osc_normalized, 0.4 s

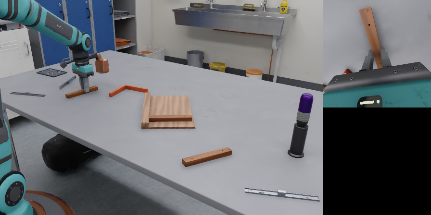R 509 374 21, 0 0 -100, -21 98 0, 21. Base. Camera 89 -969 526, 49 77 -41, 84 -54 -1

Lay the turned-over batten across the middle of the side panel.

[0.095, -0.161, 0.236, -0.001, 0.001, 0.256, 1.00, 0.000, 0.000, 0.000]
